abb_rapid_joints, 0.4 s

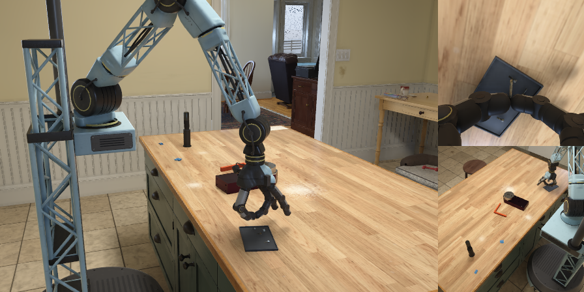R joints 52 43 6 110 -12 25 -52, 483 -463 810, 1 -4 -100, 97 26 0, 0, tips 0 -13 158, 30 109 169, 0 10 160, -30 109 169. Torso joints 506. Camera -14 -1526 1362, 32 91 -26, 94 -33 0
MoveAbsJ [51.6,43.4,5.7,110.3,-11.8,24.8,-51.6], vmax, fine, tool0;
g_MoveTo 0.0;
Set_thumb [0.0,-13.1,157.7];
Set_index [30.3,108.9,168.9];
Set_middle [0.0,9.7,160.3];
Set_ring [-30.3,108.7,169.0];
Set_torso [506.3];

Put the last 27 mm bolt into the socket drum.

MoveAbsJ [38.5,39.7,1.1,115.6,-14.1,22.1,-30.3], vmax, fine, tool0;
Set_thumb [0.0,-10.3,156.0];
Set_index [30.3,108.5,169.2];
Set_middle [0.0,7.0,158.9];
Set_ring [-30.3,108.4,168.9];
